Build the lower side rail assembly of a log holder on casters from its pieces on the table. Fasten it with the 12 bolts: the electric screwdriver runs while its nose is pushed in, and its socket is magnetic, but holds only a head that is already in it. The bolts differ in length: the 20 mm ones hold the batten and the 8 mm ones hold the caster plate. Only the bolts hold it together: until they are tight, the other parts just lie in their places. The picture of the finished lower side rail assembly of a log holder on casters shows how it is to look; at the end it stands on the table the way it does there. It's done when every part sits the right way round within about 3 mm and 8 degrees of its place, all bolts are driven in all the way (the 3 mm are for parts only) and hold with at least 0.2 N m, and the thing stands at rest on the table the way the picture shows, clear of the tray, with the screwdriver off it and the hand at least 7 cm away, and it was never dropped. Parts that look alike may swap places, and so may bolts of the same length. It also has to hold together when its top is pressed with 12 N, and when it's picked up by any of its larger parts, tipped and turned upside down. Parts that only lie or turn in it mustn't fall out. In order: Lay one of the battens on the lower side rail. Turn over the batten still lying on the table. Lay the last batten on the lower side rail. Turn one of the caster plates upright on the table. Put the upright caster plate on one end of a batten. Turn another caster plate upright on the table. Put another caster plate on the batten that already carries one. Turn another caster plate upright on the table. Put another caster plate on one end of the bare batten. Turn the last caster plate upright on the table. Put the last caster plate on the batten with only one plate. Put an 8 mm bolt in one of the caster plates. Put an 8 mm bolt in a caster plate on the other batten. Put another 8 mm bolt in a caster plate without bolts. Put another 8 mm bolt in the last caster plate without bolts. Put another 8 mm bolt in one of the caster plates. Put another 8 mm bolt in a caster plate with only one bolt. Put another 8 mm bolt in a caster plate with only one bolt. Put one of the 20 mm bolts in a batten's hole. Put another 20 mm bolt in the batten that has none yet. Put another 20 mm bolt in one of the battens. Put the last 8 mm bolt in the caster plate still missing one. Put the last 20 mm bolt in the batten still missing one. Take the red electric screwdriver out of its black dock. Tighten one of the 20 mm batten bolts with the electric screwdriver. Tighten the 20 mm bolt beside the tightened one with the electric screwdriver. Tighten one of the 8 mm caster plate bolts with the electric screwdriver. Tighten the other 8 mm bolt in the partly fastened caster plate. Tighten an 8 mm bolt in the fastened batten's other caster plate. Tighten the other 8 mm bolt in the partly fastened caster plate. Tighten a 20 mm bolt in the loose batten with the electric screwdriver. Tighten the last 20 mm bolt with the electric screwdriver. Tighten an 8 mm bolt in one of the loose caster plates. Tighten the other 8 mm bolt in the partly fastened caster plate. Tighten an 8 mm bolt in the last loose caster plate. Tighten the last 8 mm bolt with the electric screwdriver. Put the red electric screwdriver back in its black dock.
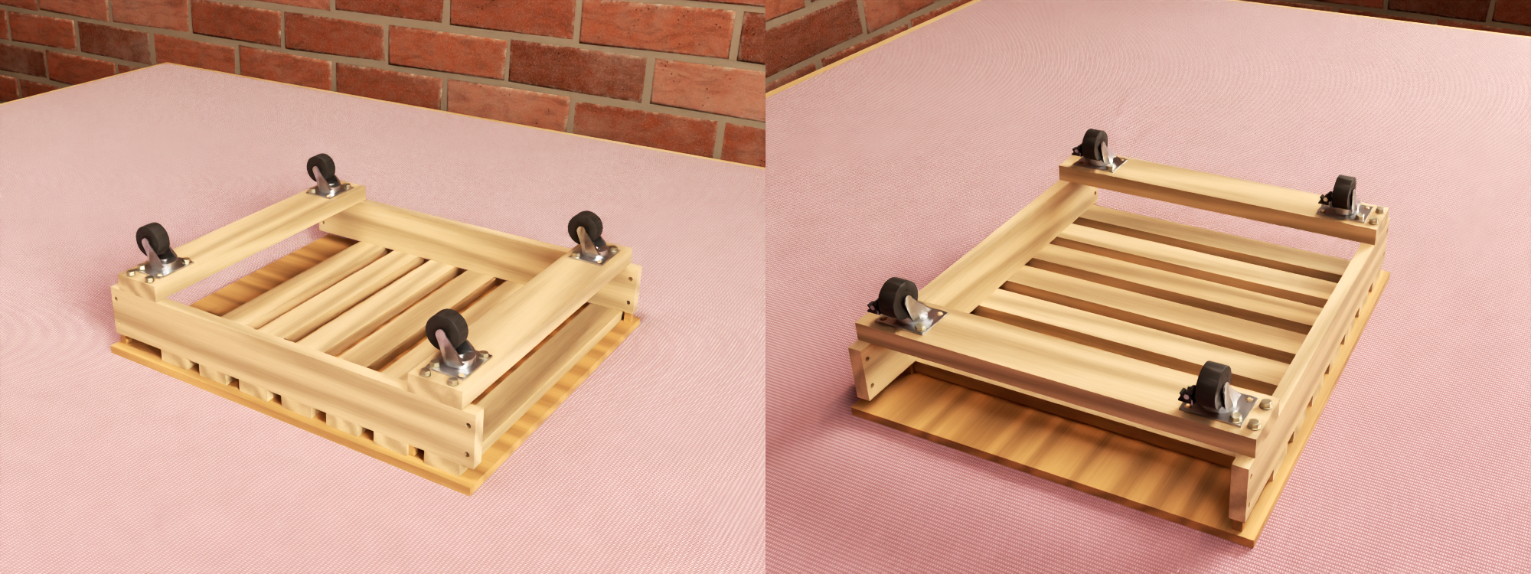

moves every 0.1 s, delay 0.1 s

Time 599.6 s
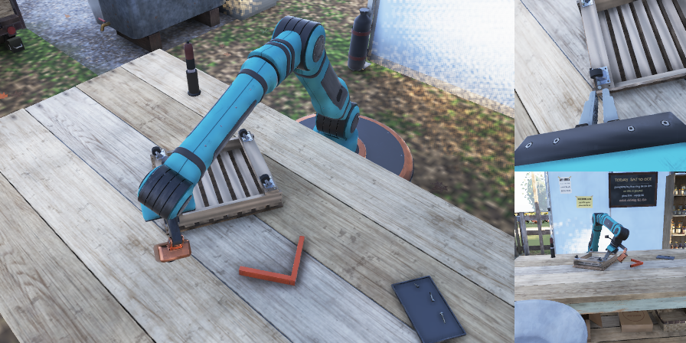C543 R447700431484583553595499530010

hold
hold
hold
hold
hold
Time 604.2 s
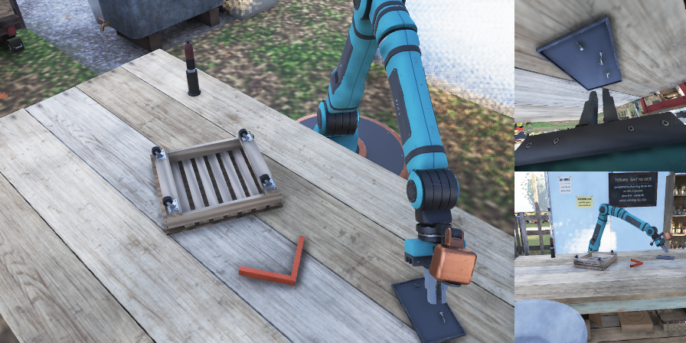C543 R595710373506574433600501509010

R511510497
R506508499
R503506499499500500500
R501505500
R500504501
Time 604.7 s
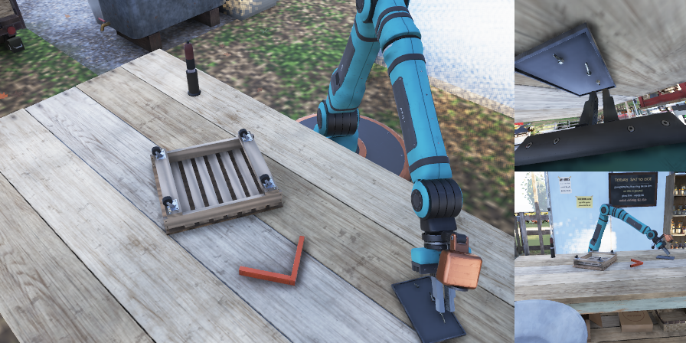C543 R598715372506571430600500509010

hold
hold
R500498501
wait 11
R500499501
R500501501
R500503501
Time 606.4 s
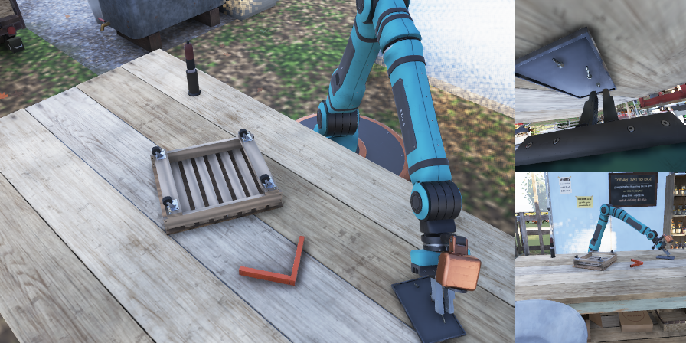C543 R598716372506571430600500509010

R500504501
R500503501
R500502502
R500501502
R500501501
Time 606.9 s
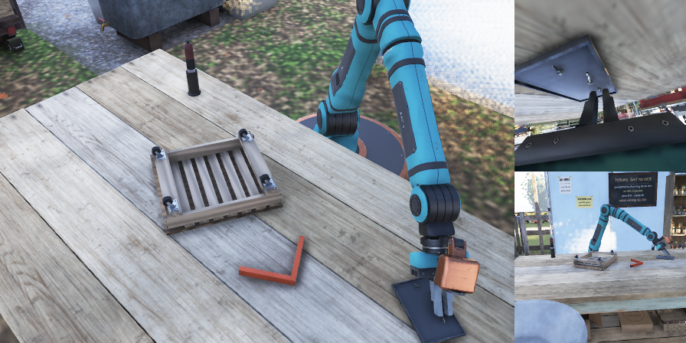C543 R598718372506571430600500509010

hold
R500500501
hold
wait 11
R501498500
hold
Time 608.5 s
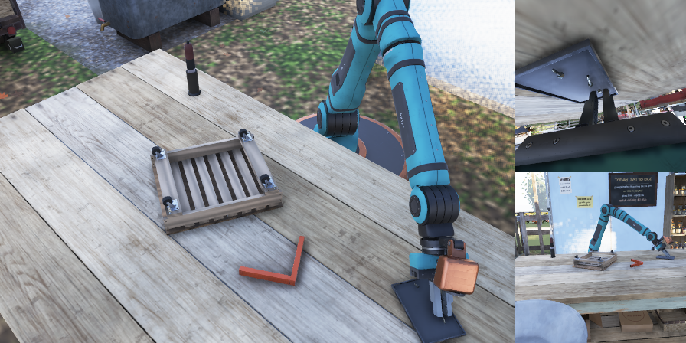C543 R598719372506571430600500509010

hold
hold
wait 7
R500499501500500500497
hold
hold
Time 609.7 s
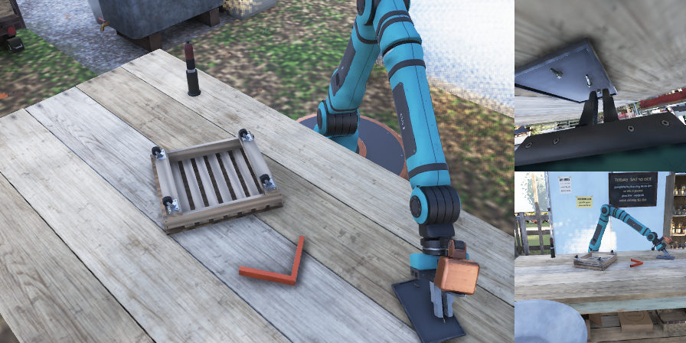C543 R599719372506571430600500509007

hold
R500498501500500500497
hold
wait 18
R500497501
R500494501
